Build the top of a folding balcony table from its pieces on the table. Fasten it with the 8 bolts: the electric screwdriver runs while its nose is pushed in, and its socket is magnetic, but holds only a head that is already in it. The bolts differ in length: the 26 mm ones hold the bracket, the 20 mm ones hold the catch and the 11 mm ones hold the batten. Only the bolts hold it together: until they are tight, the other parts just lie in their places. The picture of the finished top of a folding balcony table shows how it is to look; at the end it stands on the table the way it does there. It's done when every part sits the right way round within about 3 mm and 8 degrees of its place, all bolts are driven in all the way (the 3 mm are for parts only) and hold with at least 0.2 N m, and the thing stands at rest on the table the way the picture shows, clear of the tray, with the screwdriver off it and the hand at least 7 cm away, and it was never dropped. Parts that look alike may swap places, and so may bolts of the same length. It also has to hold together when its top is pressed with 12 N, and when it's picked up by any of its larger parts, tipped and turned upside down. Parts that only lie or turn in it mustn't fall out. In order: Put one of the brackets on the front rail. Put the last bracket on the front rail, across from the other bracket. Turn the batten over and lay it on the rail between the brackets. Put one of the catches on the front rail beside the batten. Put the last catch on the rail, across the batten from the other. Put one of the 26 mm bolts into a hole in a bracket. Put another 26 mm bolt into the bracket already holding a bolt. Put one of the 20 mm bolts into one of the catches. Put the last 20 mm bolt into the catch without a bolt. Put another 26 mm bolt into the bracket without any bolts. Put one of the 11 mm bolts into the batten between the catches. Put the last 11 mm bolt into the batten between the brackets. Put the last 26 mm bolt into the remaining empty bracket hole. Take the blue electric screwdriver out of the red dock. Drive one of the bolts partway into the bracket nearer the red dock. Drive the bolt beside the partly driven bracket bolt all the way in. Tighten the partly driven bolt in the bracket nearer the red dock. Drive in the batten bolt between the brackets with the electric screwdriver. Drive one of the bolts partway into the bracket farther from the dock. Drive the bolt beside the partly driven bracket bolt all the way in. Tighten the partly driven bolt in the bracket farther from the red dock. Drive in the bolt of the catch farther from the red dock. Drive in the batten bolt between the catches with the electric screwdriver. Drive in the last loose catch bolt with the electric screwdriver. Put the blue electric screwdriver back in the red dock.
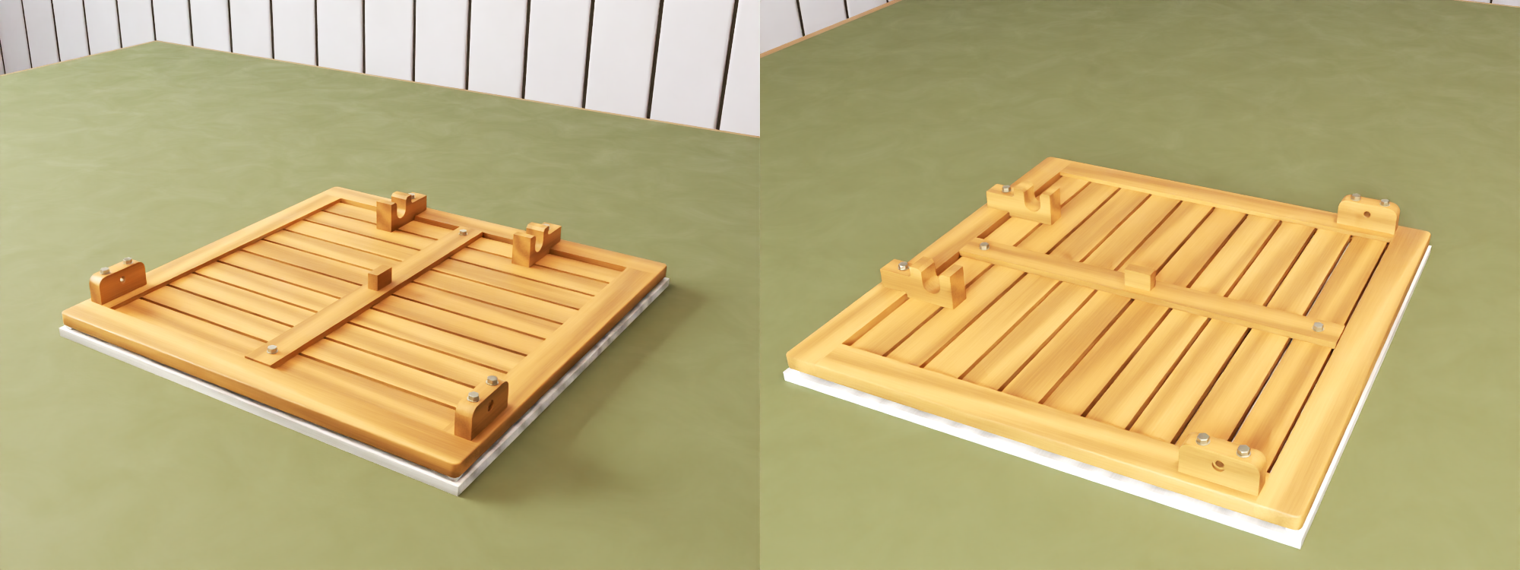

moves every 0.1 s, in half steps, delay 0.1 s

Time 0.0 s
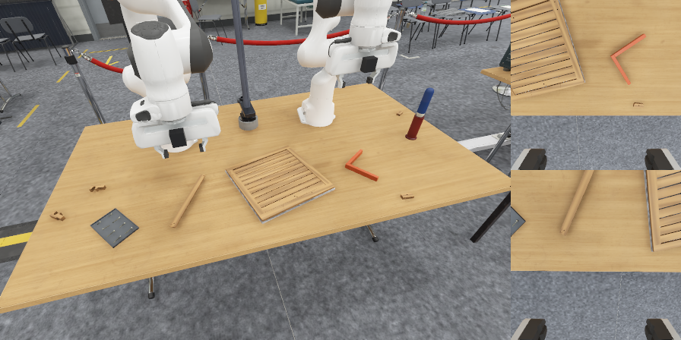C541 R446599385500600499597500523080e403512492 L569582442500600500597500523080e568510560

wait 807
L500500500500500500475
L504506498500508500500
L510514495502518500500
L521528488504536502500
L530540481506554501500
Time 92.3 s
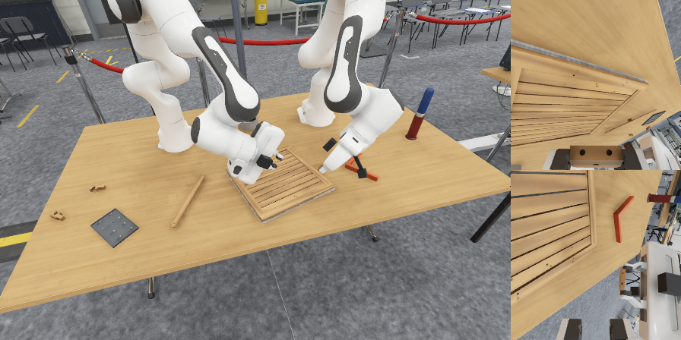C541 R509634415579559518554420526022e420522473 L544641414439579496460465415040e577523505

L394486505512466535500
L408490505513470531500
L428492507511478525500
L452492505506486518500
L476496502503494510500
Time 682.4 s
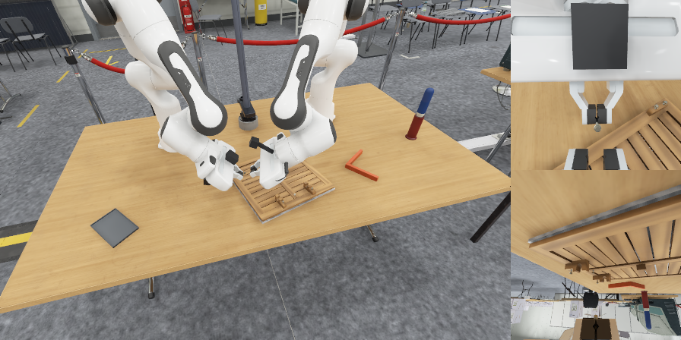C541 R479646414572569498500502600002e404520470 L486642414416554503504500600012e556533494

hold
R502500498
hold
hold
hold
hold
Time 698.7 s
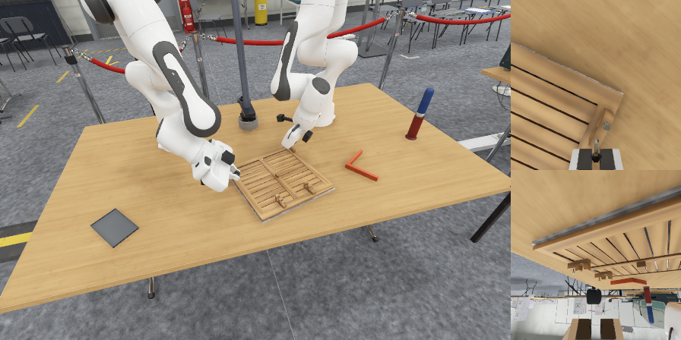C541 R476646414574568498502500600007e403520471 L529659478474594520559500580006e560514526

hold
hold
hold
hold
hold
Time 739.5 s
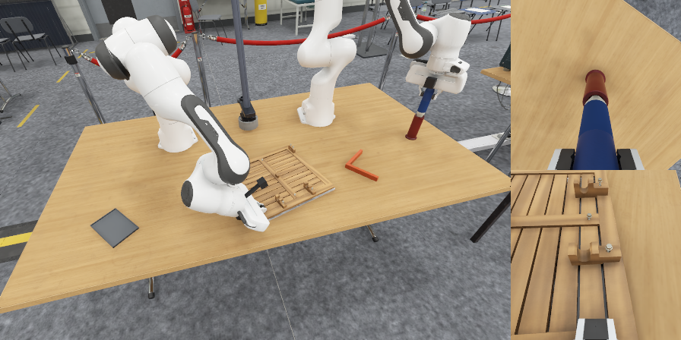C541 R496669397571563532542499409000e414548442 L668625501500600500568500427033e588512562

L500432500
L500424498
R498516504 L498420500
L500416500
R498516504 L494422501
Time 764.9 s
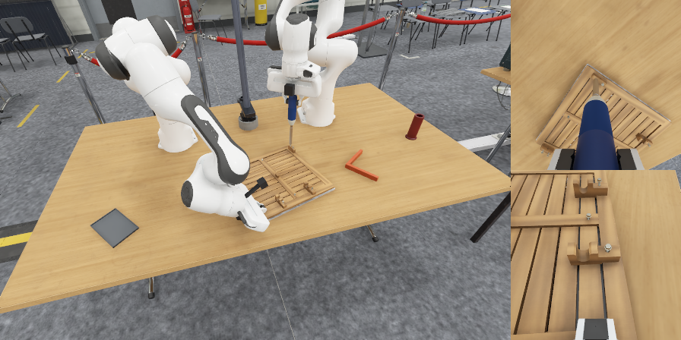C541 R496669397571563532542498409000e414548442 L527616482500600500589500455033e570517583

L500504502
L500502502
hold
hold
hold
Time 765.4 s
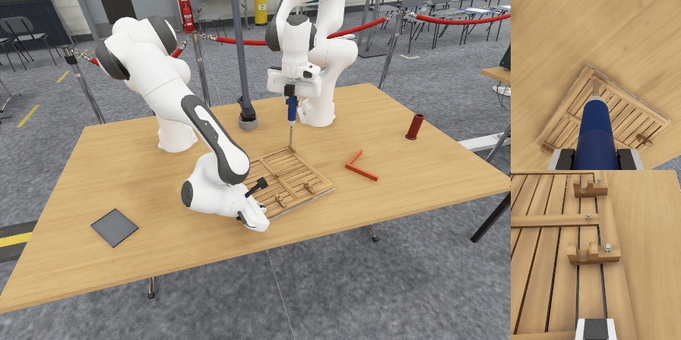C541 R496669397571563532542498409000e414548442 L527617482500600500589500455033e570517582

L500502500
L500502500
L502504500
hold
L500504500
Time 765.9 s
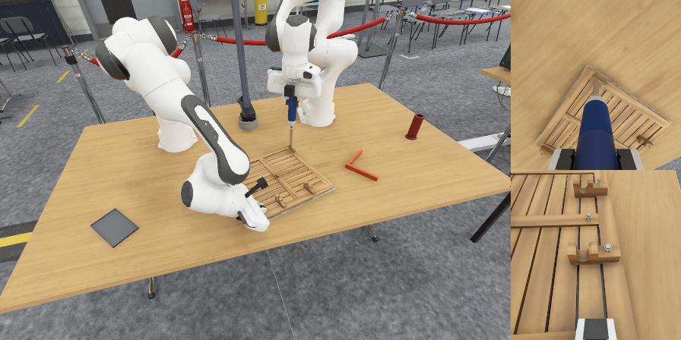C541 R496669397571563532542498409000e414548442 L528617482500600500589500455033e570516582

hold
hold
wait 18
L500504500
L500506498
L500510498
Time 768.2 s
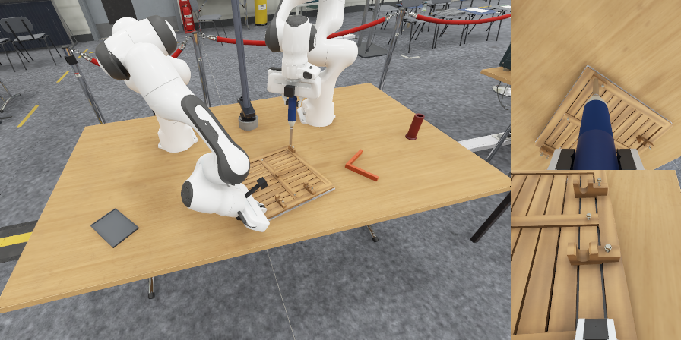C541 R496669397571563532542498409000e414548442 L527617482500600500589500455033e570516582

L500510500
hold
hold
hold
L500508500
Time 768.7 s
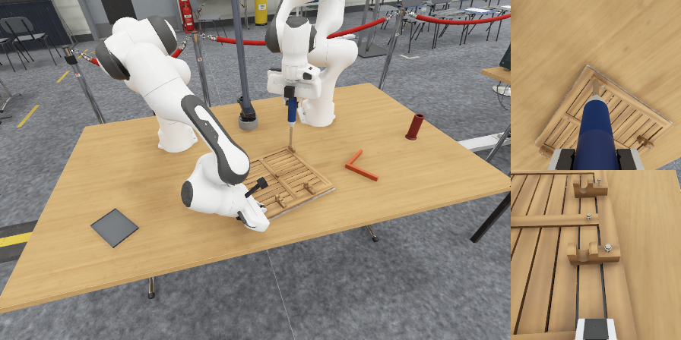C541 R496669397571563532542498409000e414548442 L527618482500600500589500455033e569516581

hold
hold
L502508502
hold
hold
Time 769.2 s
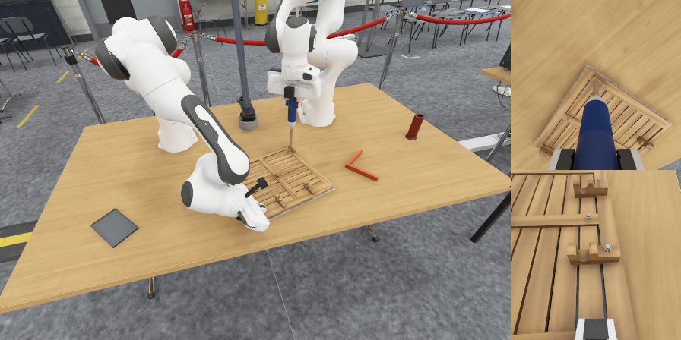C541 R496669397571563532542498409000e414548442 L527618482500600501589500455033e569516581

hold
hold
hold
hold
hold
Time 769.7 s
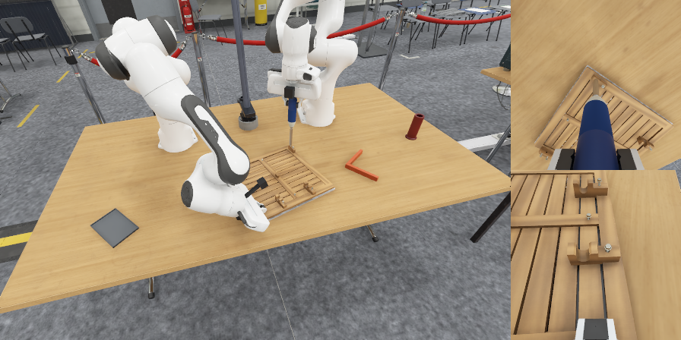C541 R496669397571563532542498409000e414548442 L527618482500600501589500455033e569516581

hold
hold
hold
hold
hold
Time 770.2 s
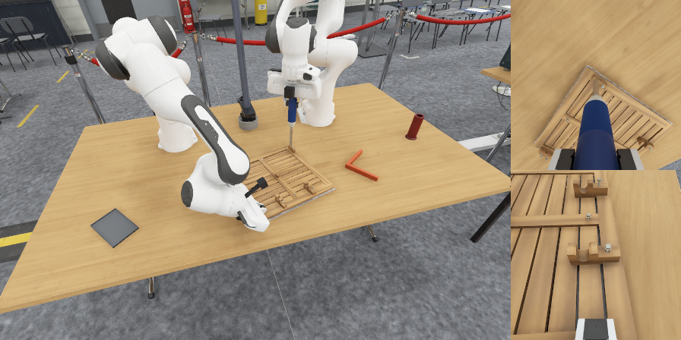C541 R496669397571563532542498409000e414548442 L527618482500600501589500455033e569516581

hold
hold
L500506500
hold
hold
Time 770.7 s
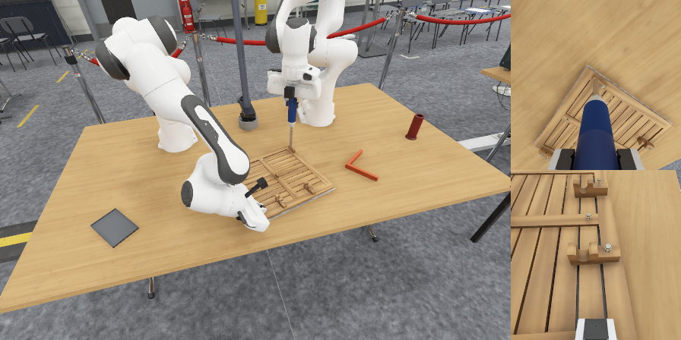C541 R496669397571563532542498409000e414548442 L527619482500600501589500455033e569516581

hold
hold
hold
hold
hold
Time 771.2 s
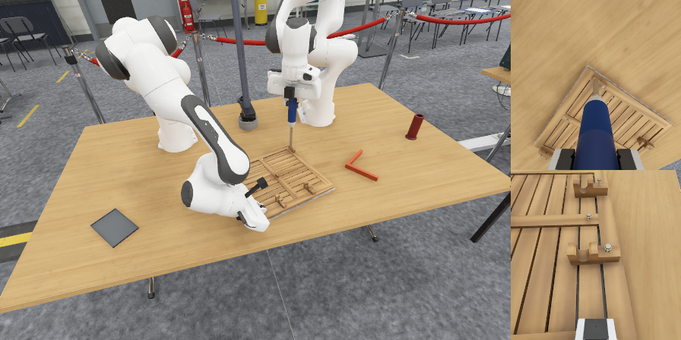C541 R496669397571563532542498409000e414548442 L527619482500600501589500455033e569516581

hold
hold
hold
hold
hold
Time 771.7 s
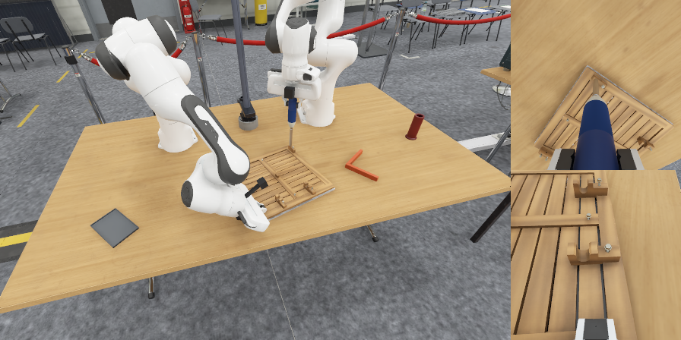C541 R496669397571563532542498409000e414548442 L527619482500600501589500455033e569516581

hold
hold
hold
hold
hold
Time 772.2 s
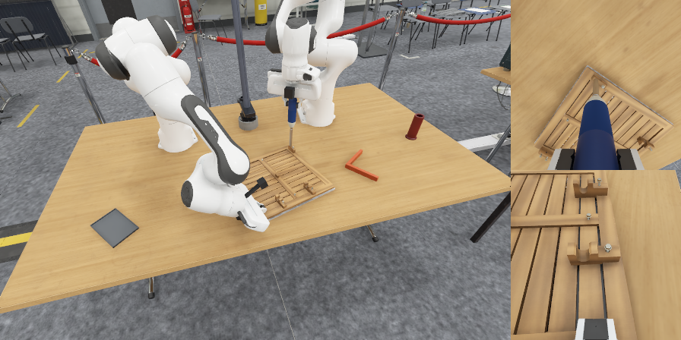C541 R496669397571563532542498409000e414548442 L527619482500600501589500455033e569516581

hold
hold
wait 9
L500502500
L500500500
L500494500
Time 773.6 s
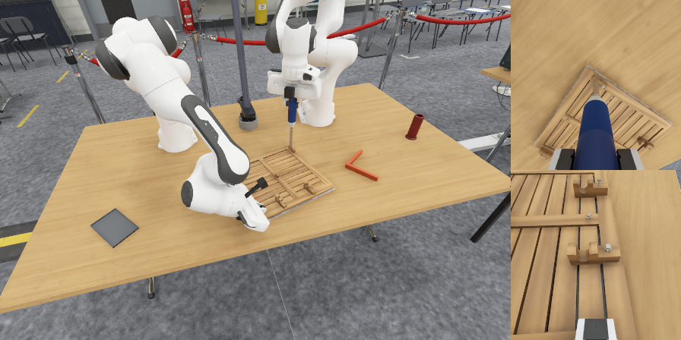C541 R496669397571563532542498409000e414548442 L527619482500600501589500455033e569516581

L500488500
L500478498
L500470496
L501472494
L505478489
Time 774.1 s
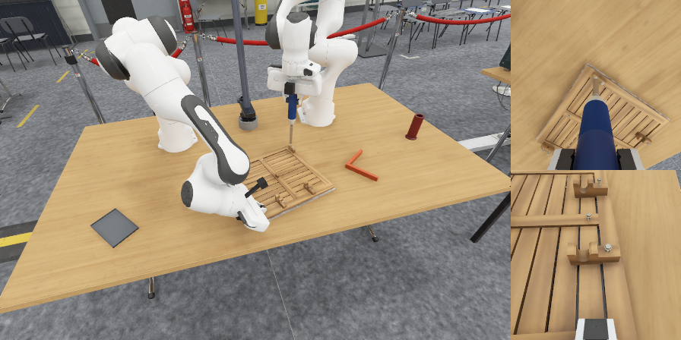C541 R496669397571563532542498409000e414548442 L528614482500600500589500455033e570517583

L508486479
L510494475
L508500479
L505500487
L501498494
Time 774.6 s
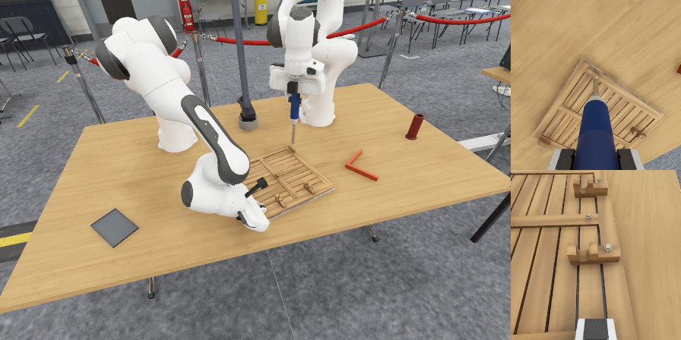C541 R496669397571563532542498409000e414548442 L529612477500600500589500455033e569516581

hold
hold
L500500500
hold
hold
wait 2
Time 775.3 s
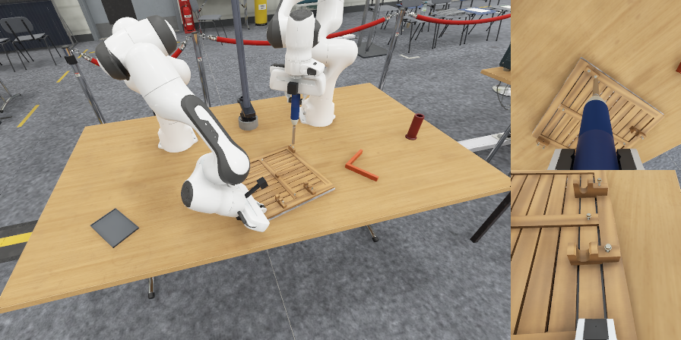C541 R496669397571563532542498409000e414548442 L529612477500600500589500455033e569516580

hold
hold
hold
hold
hold
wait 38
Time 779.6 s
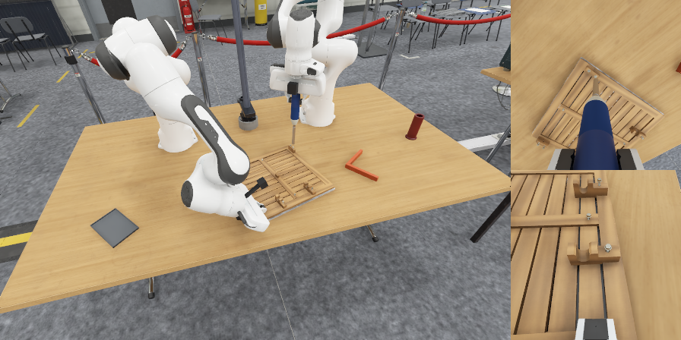C541 R496669397571563532542498409000e414548442 L529612477500600500589500455033e569516580

hold
hold
hold
hold
hold
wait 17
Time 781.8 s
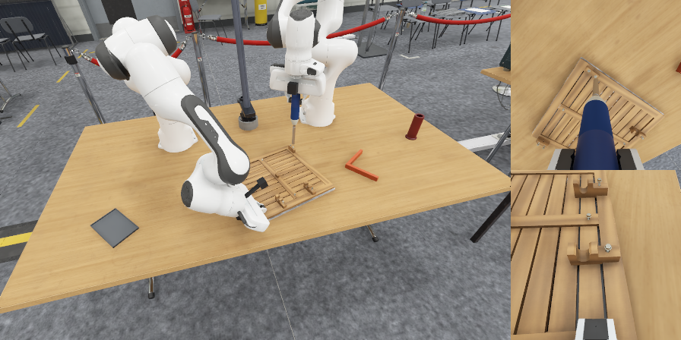C541 R496669397571563532542498409000e414548442 L529612477500600500589500455033e569516580

hold
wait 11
L500500500
L500504502
L500510504
L500512504
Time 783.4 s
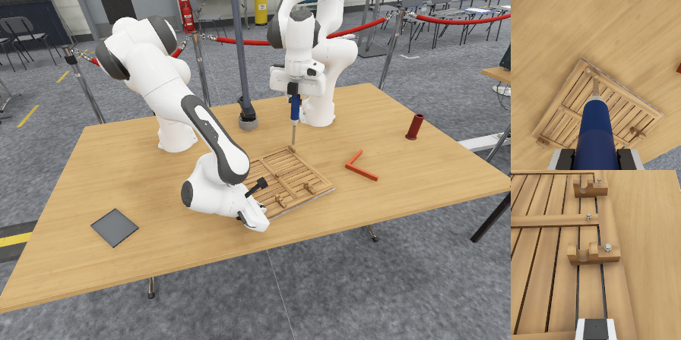C541 R496669397571563532542498409000e414548442 L530613477500600500589500455033e569516580

L500512502
L500510502
L500510502
L500508502
L500506500
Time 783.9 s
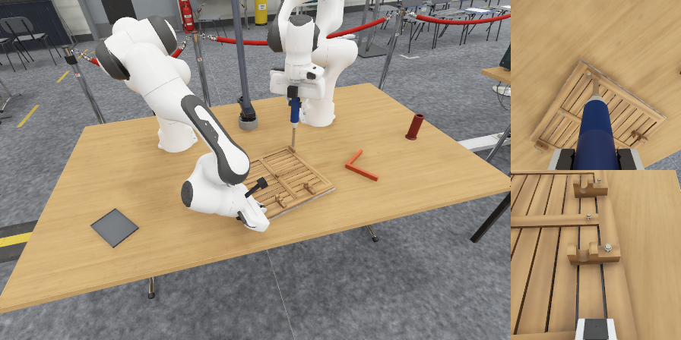C541 R496669397571563532542498409000e414548442 L530617478500600500589500455033e568515579

L500504500
L500506500
L500504500
hold
L500504500
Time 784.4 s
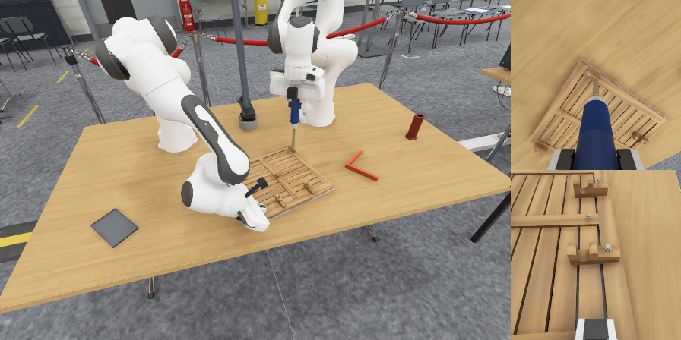C541 R496669397571563532542498409000e414548442 L530617477500600500589500455033e568515578

hold
hold
hold
hold
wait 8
L502502502
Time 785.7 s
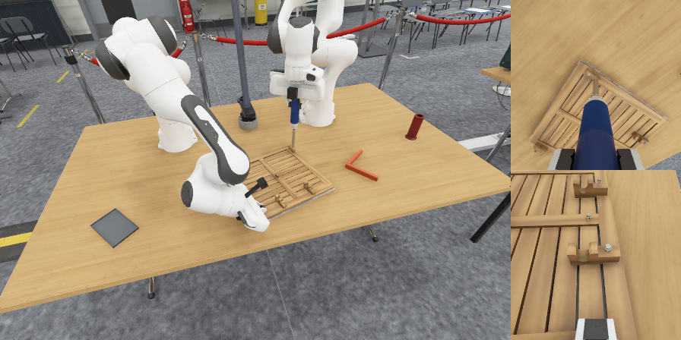C541 R496669397571563532542498409000e414548442 L530617477500600500589500455033e568515578

L502500502
L502502502
L502506502
L502508502
L500508500
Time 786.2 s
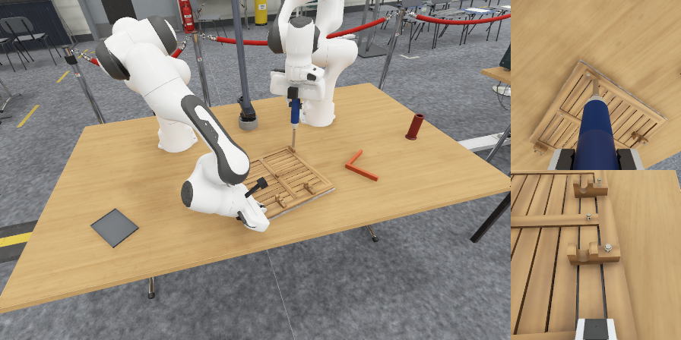C541 R496669397571563532542498409000e414548442 L530618478500600500589500455033e568515578

L500508500
hold
L502508502
hold
hold
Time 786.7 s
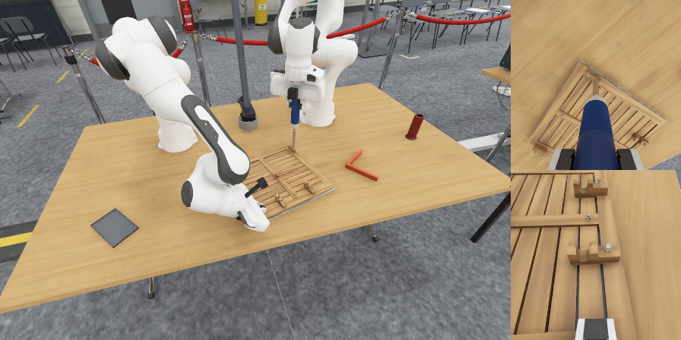C541 R496669397571563532542498409000e414548442 L530618478500600500589500455033e568515578

L500506500
hold
hold
hold
L500508502
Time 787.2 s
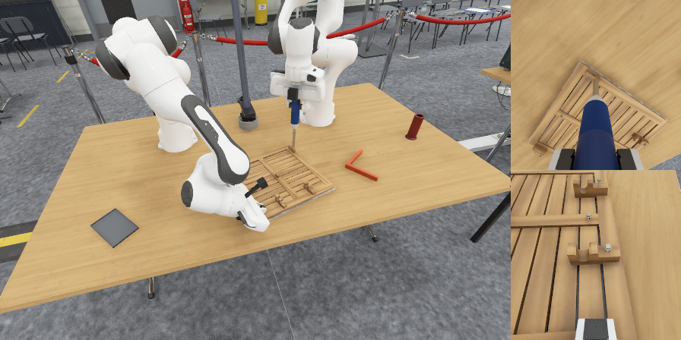C541 R496669397571563532542498409000e414548442 L530618478500600501589500455033e568515577

hold
hold
L500506500
hold
hold
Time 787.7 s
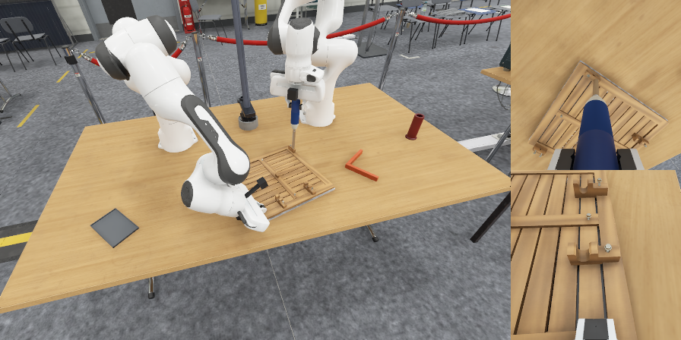C541 R496669397571563532542498409000e414548442 L530618478500600500589500455033e568515577

hold
hold
hold
L500508502
hold
